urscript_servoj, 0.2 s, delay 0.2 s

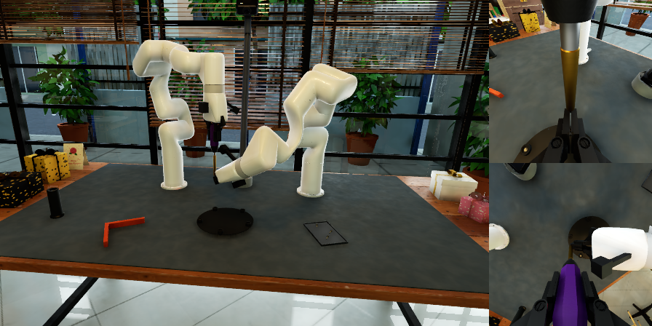R joints 56 -22 -10 123 -3 79 -86, 322 -74 317, -1 0 -100, 72 69 -1, 29. L joints -17 25 51 125 49 60 -131, 338 -54 148, -56 -67 -49, -77 64 0, 2. Camera 1378 136 528, -95 -9 -29, -10 100 2
servoj([0.9745, -0.3786, -0.1669, 2.1538, -0.0583, 1.3712, -1.5016]) # right
rq_move(171) # right
servoj([-0.2880, 0.4379, 0.8898, 2.1775, 0.8542, 1.0411, -2.2797]) # left
rq_move(250) # left

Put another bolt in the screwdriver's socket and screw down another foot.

servoj([0.9738, -0.3783, -0.1668, 2.1506, -0.0575, 1.3741, -1.5000]) # right
rq_move(254) # right
servoj([-0.2871, 0.4402, 0.8888, 2.1781, 0.8541, 1.0384, -2.2810]) # left
rq_move(207) # left
